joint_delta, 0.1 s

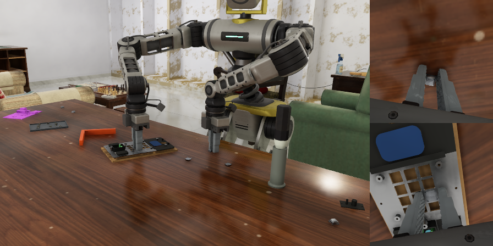R joints 78 30 -102 83 -98 71 -102, 478 -136 785, 0 1 -100, 37 93 0, 21. L joints 84 20 -119 117 -111 66 -101, 292 52 773, 0 0 -100, 41 91 0, 16. Torso joints 393. Base. Camera 1239 701 1194, -74 -61 -28, -64 77 2

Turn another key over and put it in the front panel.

R504502502504502504501499 L505502503505505503500497
